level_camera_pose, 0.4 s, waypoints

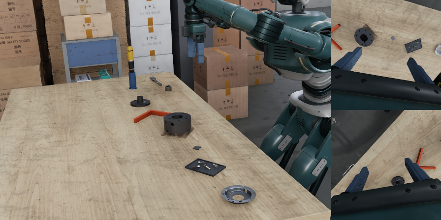R 119 402 1975, 0 100 0, -30 0 -96, 88. L 91 326 1524, 0 100 0, 24 0 -97, 110. Base. Camera 660, -2 32 95, 100 6 0
R530601744500600500470500404088 L523582631500600500524500403110 B500500500

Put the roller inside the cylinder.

R521613761500600500447500415079
